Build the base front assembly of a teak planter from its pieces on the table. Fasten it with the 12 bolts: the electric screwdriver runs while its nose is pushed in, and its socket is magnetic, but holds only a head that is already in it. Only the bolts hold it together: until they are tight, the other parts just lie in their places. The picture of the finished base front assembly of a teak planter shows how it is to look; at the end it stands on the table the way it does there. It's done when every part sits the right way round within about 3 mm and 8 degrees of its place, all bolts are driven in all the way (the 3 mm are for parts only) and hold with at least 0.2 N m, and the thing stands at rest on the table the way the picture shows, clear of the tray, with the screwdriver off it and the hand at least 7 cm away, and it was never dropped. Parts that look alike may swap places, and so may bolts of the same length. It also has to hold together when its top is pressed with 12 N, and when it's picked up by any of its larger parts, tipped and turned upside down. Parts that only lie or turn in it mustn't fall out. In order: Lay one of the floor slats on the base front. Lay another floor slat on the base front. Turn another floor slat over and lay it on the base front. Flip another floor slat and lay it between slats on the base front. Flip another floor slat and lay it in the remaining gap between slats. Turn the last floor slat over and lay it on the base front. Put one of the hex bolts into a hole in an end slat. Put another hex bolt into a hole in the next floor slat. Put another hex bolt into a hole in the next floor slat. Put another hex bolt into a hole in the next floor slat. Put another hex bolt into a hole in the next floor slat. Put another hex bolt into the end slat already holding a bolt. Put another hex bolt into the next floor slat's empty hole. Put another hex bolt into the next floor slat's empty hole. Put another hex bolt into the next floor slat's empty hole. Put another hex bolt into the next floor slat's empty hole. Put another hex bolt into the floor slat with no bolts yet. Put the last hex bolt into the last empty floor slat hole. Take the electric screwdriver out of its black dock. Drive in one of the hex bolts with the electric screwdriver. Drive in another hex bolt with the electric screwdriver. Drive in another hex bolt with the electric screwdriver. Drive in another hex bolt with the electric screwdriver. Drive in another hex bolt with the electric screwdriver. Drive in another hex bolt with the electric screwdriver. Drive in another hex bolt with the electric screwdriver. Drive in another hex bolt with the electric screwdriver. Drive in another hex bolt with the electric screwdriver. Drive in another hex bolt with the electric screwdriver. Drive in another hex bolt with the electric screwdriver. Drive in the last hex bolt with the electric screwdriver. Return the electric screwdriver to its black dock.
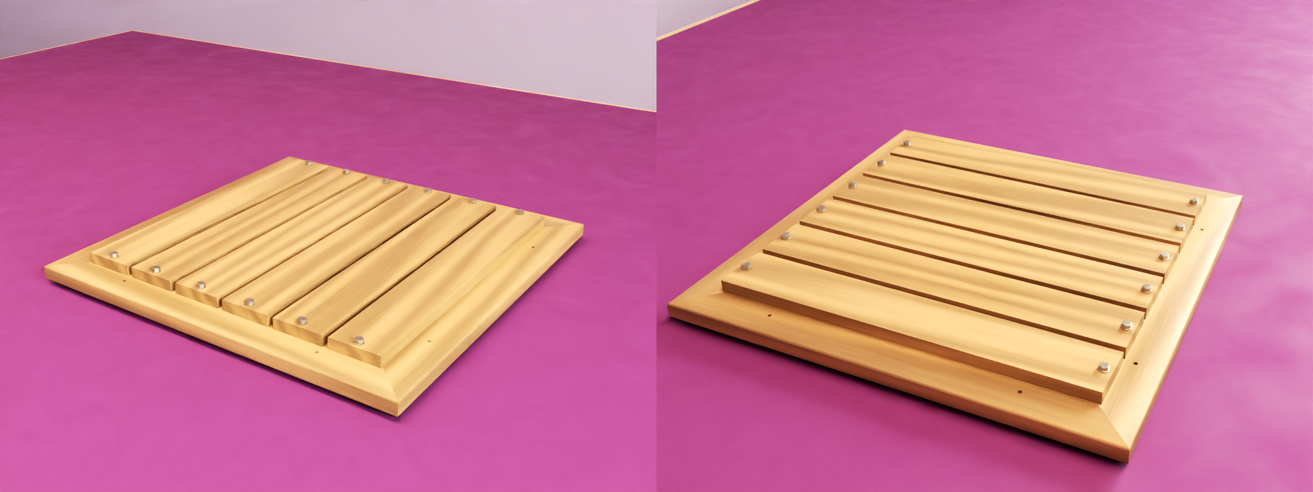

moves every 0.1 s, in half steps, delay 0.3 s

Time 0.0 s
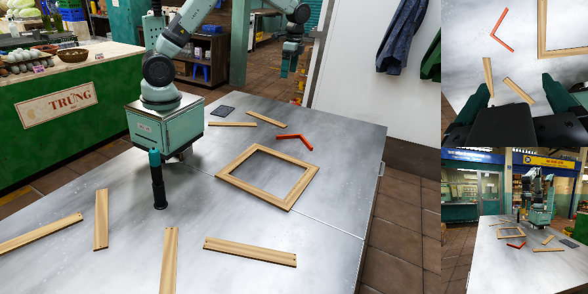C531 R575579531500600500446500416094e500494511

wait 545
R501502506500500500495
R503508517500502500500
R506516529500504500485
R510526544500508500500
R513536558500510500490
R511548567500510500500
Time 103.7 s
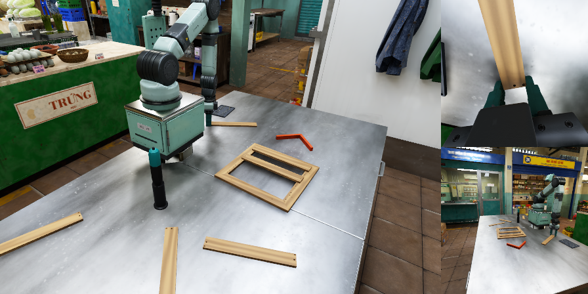C531 R489660569500600500500500400039e485520564

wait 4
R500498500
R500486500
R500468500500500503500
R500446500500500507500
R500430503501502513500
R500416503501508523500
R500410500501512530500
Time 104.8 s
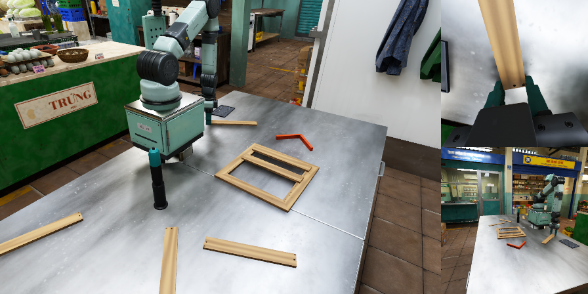C531 R489656569499600500500500400039e486517562

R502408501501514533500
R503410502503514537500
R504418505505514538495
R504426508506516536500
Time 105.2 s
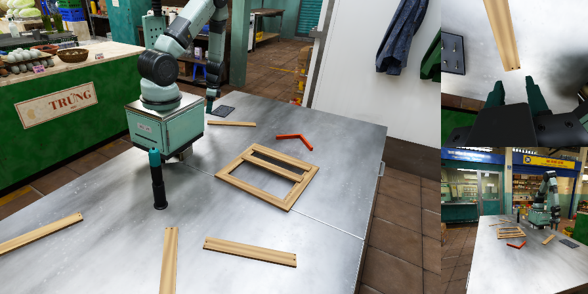C531 R489639569484599501494500400039e496504541

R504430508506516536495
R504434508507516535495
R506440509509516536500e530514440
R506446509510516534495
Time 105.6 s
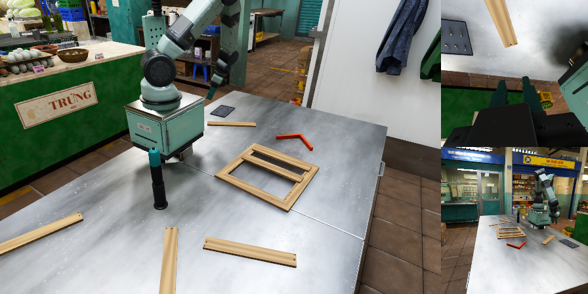C531 R489622570462592506485500401028e505500520

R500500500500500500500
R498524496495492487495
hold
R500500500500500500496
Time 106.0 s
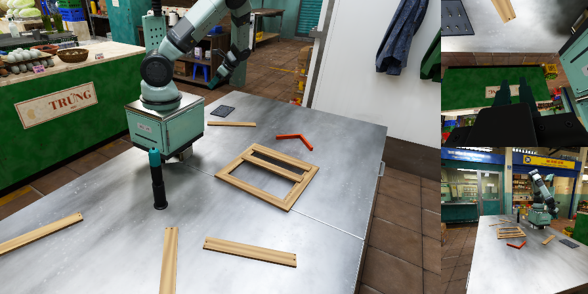C531 R491607572440577519471500404019e510502508

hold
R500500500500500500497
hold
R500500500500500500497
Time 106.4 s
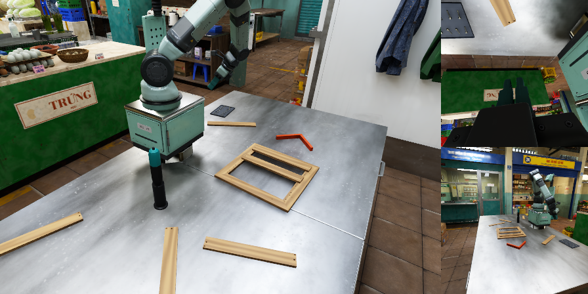C531 R491610571444581515474500403009e509501510

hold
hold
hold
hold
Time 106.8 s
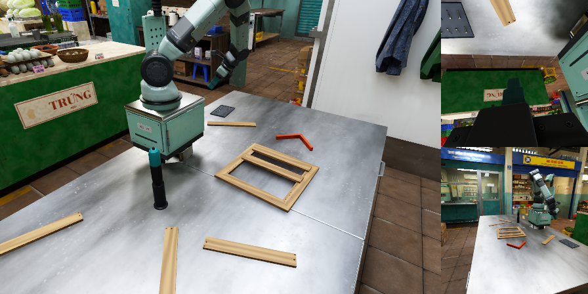C531 R491610571444581515474500403000e509501510

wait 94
R500500500500500500540
R500502500500500497540
R497506500499498492540
R496510499498494486540
R497514498496492482535
R497520498495492477500
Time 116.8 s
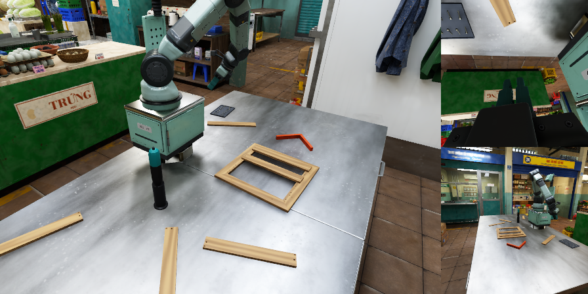C531 R491610571444582515474500403010e509501510

R494524498494490471508
R494534498494488471500
R494548501495488469500
R496562499496488468500
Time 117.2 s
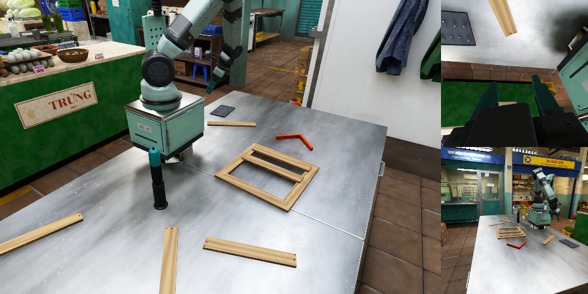C531 R489614571458590509481501402062e504498516

R496578499498488469500
R497584500498490472500
R499586502498490472500
R499576502499492477500
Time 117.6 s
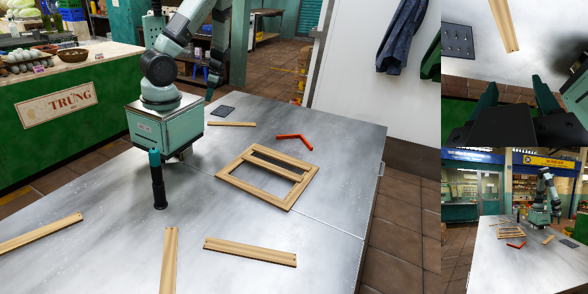C531 R488626571479598503490500400061e496496528

R498564499499496484500
R498548499500498490500
R500530500499498494500
R500516500
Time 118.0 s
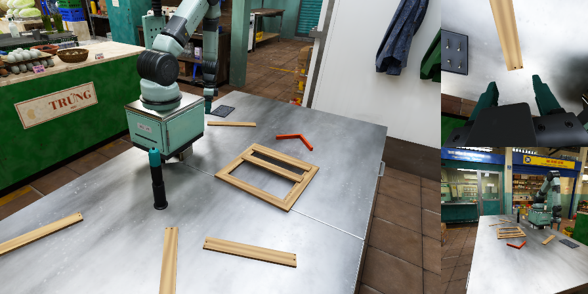C531 R488643571497600501497501400061e487504550

R500506500
hold
hold
hold
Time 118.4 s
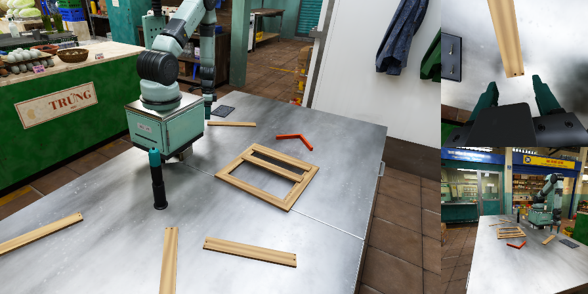C531 R488649571500600500498500400061e482510559

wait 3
R500502500500500500497
R500510500500500500507
R498518499500500500505
R498528499
R498532499
R498532499
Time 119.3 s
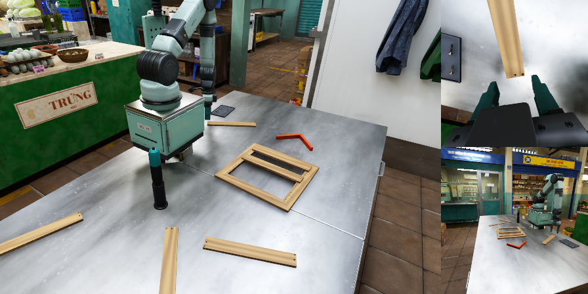C531 R488650571500600500498500400058e482511560

R498528499
R500520497
R500516497
hold
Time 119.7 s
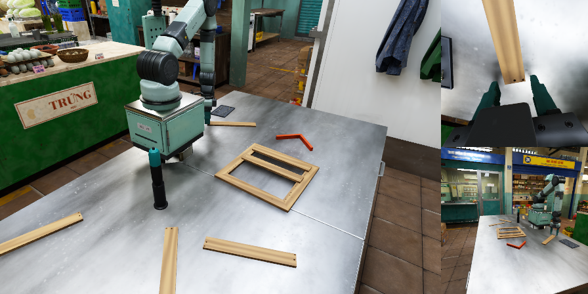C531 R487657571500600500498500400054e483517564

R500502500
R500500500500502500495
hold
hold
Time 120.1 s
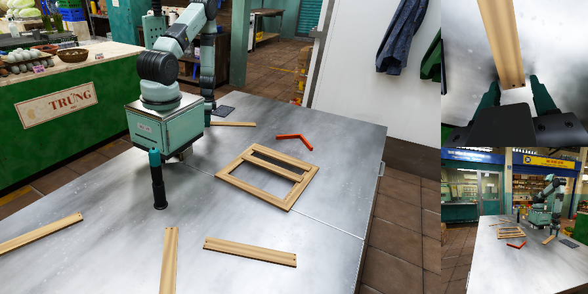C531 R487660570500600500498500400054e483520566

R500500500500500500495
hold
R500500500500500500495
hold
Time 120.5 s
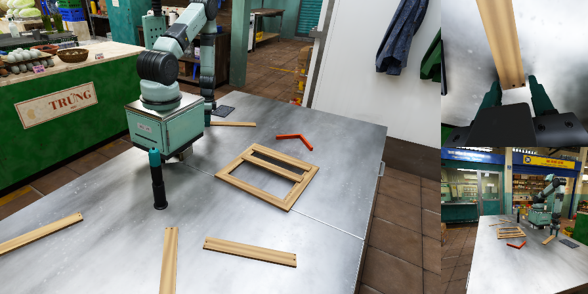C531 R487660570500600500497500400049e483520566

R500500500500500500495
hold
R500500500500500500495
hold
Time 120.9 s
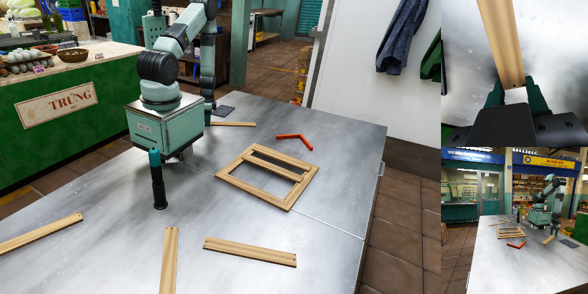C531 R487660570500600500497500400039e483520566

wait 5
R500498500
R501484498502500501500
R503466500502500504500
R500444500500500507500
R499426502500502514500
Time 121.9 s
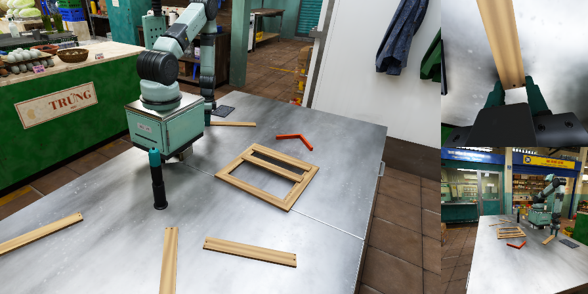C531 R487660570500600500497500400039e483520566

R500414503501508523500
R503406502501512530500
R505402503503514534500
R505406506505514535500
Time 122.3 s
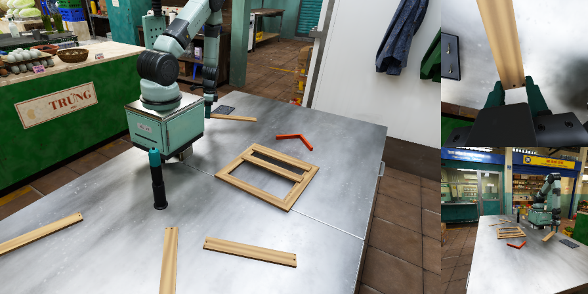C531 R487648570494600501496501400039e489510554

R503416507506514536500
R503424507506516536500
R503430507509516536500
R504436508509516536500
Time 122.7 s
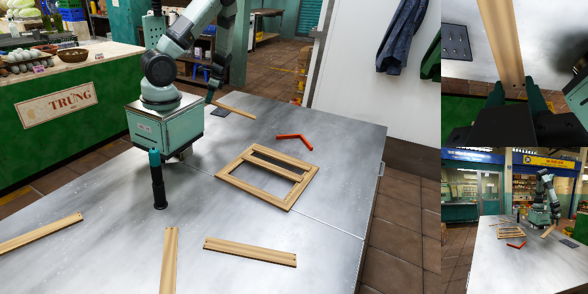C531 R488628571471596504486500401039e503501528

R506442509508516533500
R505446506510516534500
R504452505511516533500
R507454505511516533500
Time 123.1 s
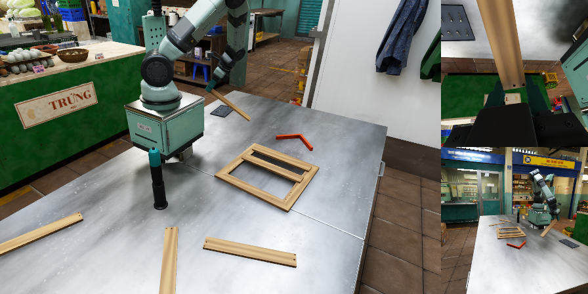C531 R489611573446583516473500404039e509502511

R507458505514516532500
R508460506514516532500
R508464506515516530500
R507466505515518530500
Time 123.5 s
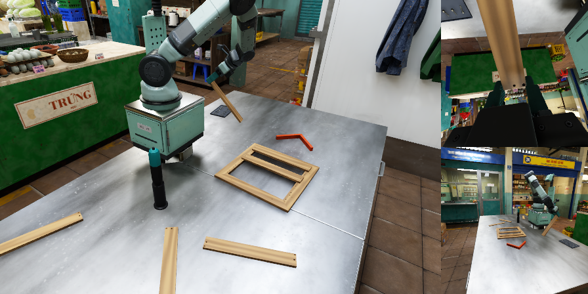C531 R490600574430565529461500408039e514505500

R507468505516518529500
R507472505518518527500
R507478505519518528500
R507484505519518528500
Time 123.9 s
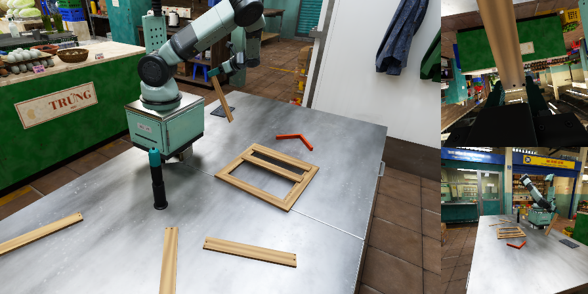C531 R492593575423546543451500413039e520512490

R509490504520516527500
R509494504521518525500
R509498501521518525500
R512504496521516525500
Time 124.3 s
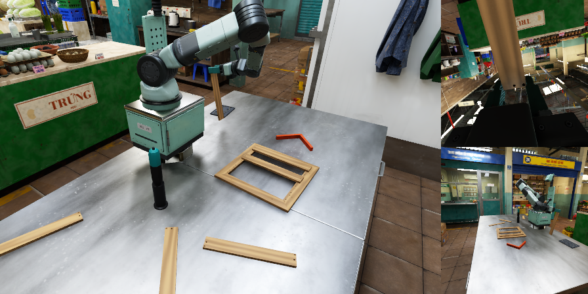C531 R493588576423520560438500421039e525523480

R522512486524516525500
R532522476524512522500
R546534456521506519500
R557542437514502515500
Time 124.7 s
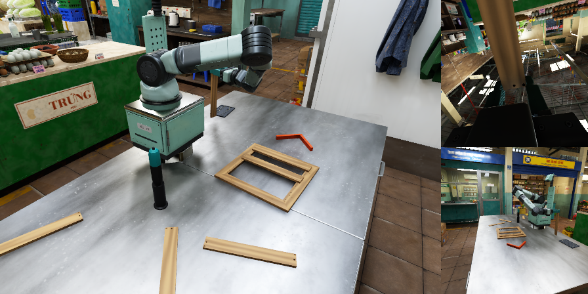C531 R496588575430494571429500430039e529540470

R562548426507500507500
R560548425
R561550428495500494500
R557558433482500484500e490488483
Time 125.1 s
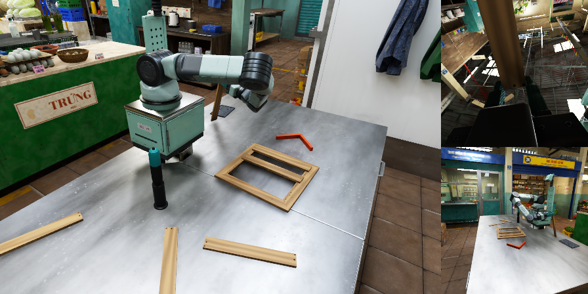C531 R507596565435476572425499433039e530558462

R547554448472498478500
R535540461470498474500
R530534468470500474500
R528532471470500474505
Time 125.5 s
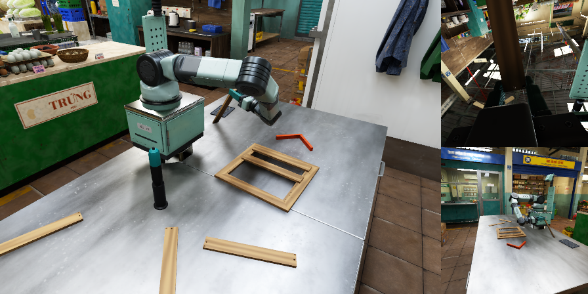C531 R520606549434484574425500434039e528560456

R523530475471498475500
R522532476470500474500
R518532478470500474500
R517532480470500474500
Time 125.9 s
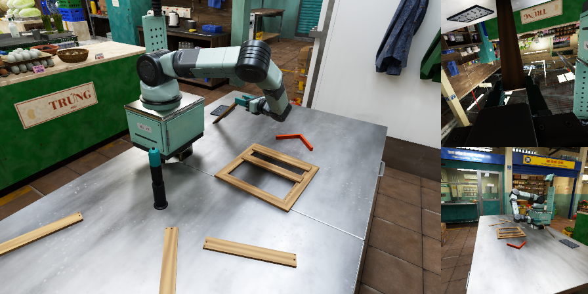C531 R526614542434513574426500433039e527549457

R517532483471500472500
R517534483472500473500
R514536483470500474500
R512534484471500475500
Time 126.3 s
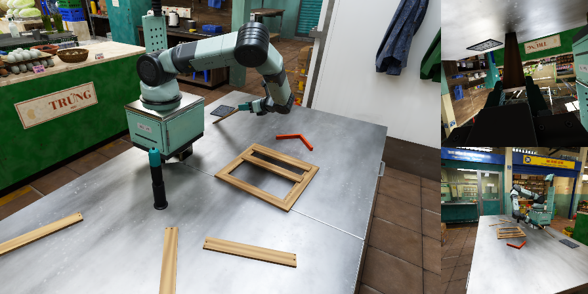C531 R530620538439541568426500433039e525537461

R515536486470500474500
R516540487470500474500
R515540489471500475500
R514540488471500475500
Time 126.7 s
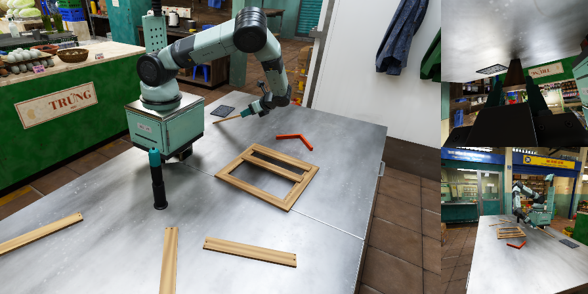C531 R534628534450565557426500433038e524528467

R514538488471500475500
R513538489471500472500
R510540490471500472500
R509544491470500474500
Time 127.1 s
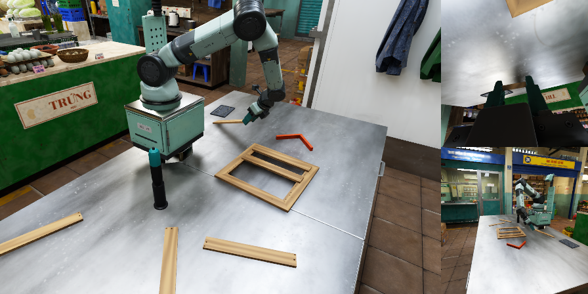C531 R537637531464584540426500433038e523521477

R507550493470500474500
R506552492471500475500
R505552493475500477500
R503548495477500481500
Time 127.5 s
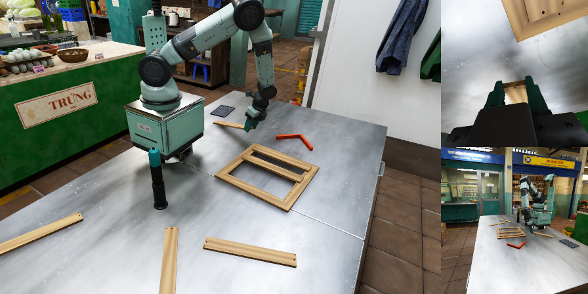C531 R539646529482596521426501433039e523517492

R503540495482498484500
R503528495488498489515
R502516497493500495500
R501506498497500498500
